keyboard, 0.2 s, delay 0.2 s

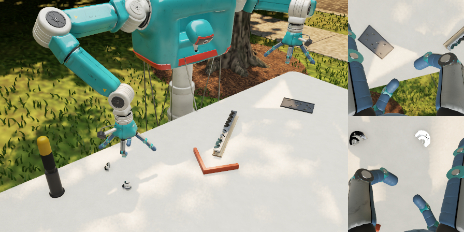R -163 666 838, 0 100 0, 7 0 100, 37, tips 0 -25 111, 93 0 111, 0 26 112, -96 0 108. L 483 470 1195, 1 100 0, -43 0 -90, 37, tips 0 25 111, 95 0 110, 0 -25 111, -96 0 109. Base. Camera 734, 0 53 85, 100 0 0

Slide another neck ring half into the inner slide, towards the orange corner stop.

R> a21 f7 s5 q1 L> x1
